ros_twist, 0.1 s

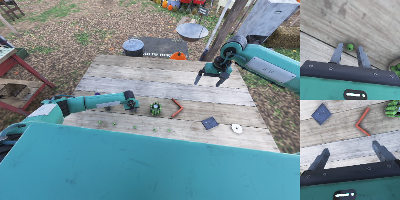R 539 -266 358, 0 1 -100, 0 100 1, 110. L 474 193 23, 0 0 -100, 36 -93 0, 36. Base. Camera 124 8 791, 52 7 -85, 12 -99 0

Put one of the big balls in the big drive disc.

right_twist: {linear: {x: 0.000, y: 0.000, z: 0.000}, angular: {x: 0.00, y: 0.00, z: 0.00}}
right_gripper: {position: 0.110}
left_twist: {linear: {x: 0.004, y: 0.002, z: -0.008}, angular: {x: 0.00, y: 0.00, z: 0.00}}
left_gripper: {position: 0.036}
cmd_vel: {linear: {x: 0.000, y: 0.000}, angular: {z: 0.00}}
